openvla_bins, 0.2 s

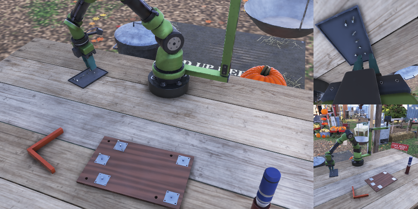R -290 -173 1334, 15 66 74, -70 -45 55, 21. Camera 1502, -1 -77 -64

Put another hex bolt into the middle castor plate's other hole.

128 128 128 128 128 128 34
